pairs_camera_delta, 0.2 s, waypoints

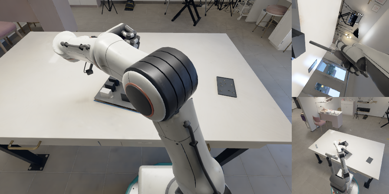R -2 -192 616, 96 28 9, 17 -77 61, 0, tips 93 135 113, 30 47 100, 8 46 82, -16 48 81, -41 58 65. Base. Head 0 50. Camera 592, 0 -64 -77

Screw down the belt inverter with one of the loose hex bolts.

position x=+51 y=+0 z=+1 rotation rx=-0.1 ry=+2.6 rz=+3.0 thumb thumb_x=-2 thumb_y=+0 thumb_z=+1 index index_x=+0 index_y=+1 index_z=-6 middle middle_x=+0 middle_y=+3 middle_z=-1 ring ring_x=+0 ring_y=+2 ring_z=-3 little little_x=+0 little_y=+0 little_z=-1 | base forward=+0 left=+0 turn_left=+0.0
